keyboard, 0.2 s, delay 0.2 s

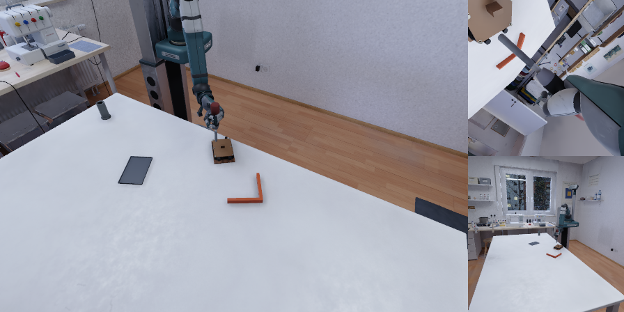R -89 580 738, -32 0 -95, 95 -6 -32, 0, tips 35 65 102, 20 40 65, 5 40 64. Base. Camera 780, 1 71 70, 100 -2 0

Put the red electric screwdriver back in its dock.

> d5 w38 q2
